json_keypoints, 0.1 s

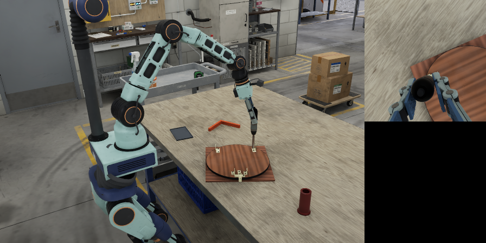R 619 -58 950, 24 -18 -95, -62 -78 -1, 30. Base. Camera -314 -1274 1635, 38 83 -41, 90 -44 -6
{"arm": {"points": [590.1, -36.3, 1064.0, 634.6, -38.1, 949.8, 603.5, -77.4, 949.3]}, "base": [0.0, 0.0, 0.000]}

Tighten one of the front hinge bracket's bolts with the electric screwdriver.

{"arm": {"points": [589.2, -36.0, 1066.8, 629.5, -43.7, 952.7, 607.7, -71.3, 952.2]}}
